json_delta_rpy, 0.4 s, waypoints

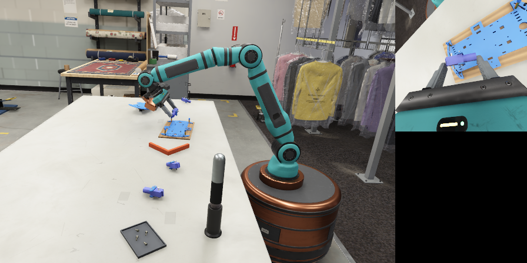R 727 -71 84, -63 3 -78, 36 89 -26, 70. Base. Camera 831 1477 534, -15 -93 -34, -99 14 5

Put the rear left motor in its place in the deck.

{"arm": {"position": {"x": 10.6, "y": 22.6, "z": -32.1}, "rotation": {"roll": 9.7, "pitch": -3.3, "yaw": 9.3}, "grip": 0.57}}
